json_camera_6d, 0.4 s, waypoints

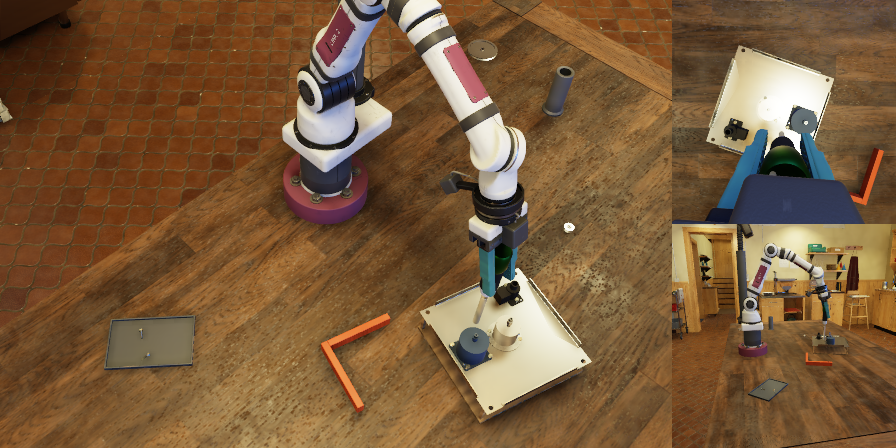R 246 84 1083, 15 75 65, -76 51 -40, 34. Camera 1880, 2 -61 -79
{"arm": {"position": [0.246, 0.084, 1.083], "rotation": [0.631, 0.430, -0.645, -0.760, 0.509, -0.404], "gripper": 0.034}}

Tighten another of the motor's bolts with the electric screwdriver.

{"arm": {"position": [0.209, 0.098, 1.066], "rotation": [0.632, 0.435, -0.642, -0.761, 0.507, -0.406], "gripper": 0.024}}
